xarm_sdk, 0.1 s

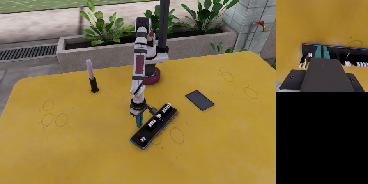R 422 -135 43, 0 2 -100, -65 76 1, 6. Camera 1053 -237 860, -73 11 -68, 18 98 -2
arm.set_servo_cartesian([422.1, -134.6, 43.1, 179.3, 0.6, -139.6])
arm.set_gripper_position(65)

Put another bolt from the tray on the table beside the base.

arm.set_servo_cartesian([419.7, -138.4, 27.5, 179.8, 0.4, -139.6])
arm.set_gripper_position(41)
